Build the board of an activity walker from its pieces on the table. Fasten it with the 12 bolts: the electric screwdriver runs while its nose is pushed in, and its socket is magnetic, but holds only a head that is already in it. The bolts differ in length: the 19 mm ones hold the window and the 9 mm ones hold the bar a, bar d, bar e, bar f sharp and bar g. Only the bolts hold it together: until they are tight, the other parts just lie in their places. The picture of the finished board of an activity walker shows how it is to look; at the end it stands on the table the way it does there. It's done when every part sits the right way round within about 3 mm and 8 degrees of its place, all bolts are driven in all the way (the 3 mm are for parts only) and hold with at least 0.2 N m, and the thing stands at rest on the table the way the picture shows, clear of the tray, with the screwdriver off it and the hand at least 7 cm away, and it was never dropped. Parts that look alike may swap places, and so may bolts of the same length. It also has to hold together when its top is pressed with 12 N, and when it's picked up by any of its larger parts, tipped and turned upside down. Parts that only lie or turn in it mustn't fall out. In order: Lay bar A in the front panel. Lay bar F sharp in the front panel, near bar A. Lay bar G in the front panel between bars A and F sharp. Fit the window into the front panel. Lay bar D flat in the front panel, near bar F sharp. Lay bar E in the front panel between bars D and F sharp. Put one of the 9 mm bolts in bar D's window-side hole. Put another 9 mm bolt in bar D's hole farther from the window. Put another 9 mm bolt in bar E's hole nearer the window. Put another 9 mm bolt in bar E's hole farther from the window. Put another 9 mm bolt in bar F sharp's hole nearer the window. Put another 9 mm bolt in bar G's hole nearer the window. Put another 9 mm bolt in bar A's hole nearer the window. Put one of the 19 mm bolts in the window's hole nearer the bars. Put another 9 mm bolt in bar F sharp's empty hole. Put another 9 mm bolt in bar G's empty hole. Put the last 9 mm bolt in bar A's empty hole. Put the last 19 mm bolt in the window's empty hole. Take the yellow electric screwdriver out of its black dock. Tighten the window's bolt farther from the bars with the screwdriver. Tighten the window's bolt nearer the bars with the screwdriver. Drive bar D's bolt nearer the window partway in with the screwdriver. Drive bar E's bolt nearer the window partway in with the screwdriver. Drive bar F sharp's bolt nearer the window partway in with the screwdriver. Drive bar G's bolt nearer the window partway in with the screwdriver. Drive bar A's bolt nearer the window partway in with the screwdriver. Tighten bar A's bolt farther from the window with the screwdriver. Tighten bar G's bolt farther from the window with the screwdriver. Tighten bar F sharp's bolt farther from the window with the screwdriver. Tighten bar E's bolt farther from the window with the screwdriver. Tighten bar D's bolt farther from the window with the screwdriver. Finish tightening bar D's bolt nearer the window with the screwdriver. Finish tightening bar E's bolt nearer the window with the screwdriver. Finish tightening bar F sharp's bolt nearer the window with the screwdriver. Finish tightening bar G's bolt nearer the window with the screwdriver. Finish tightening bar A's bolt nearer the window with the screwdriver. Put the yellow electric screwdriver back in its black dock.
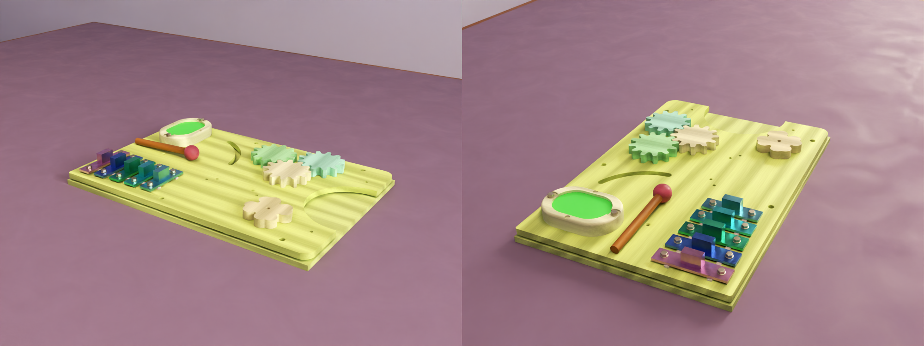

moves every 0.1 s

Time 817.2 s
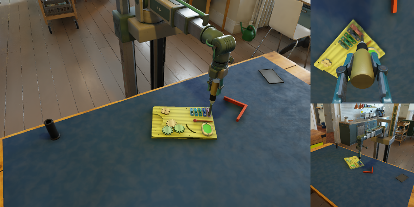C542 R565670459501600499572499431034e553612482

hold
hold
hold
hold
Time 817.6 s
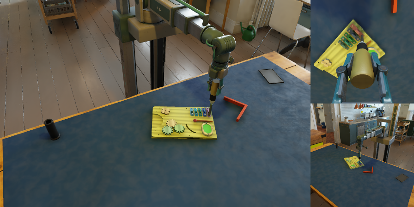C542 R565670459501600499572499431034e553612482

hold
hold
hold
hold
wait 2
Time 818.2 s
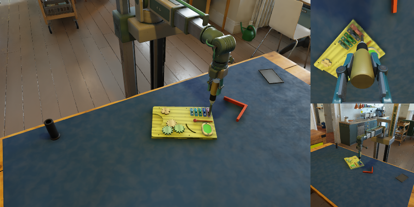C542 R565670459501600499572499431034e553612482

R498499502498500498500
R495500505496500496500
R491500509494500493500
R488501512492500491500
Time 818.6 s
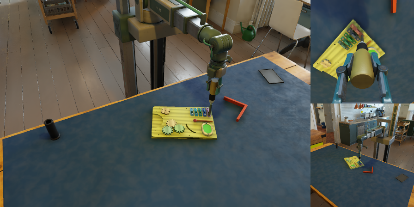C542 R563670461504600496572494431034e550612485

R485502513490500490500
R485503514490500489500
R485504514490500489500
R485505514490500489500
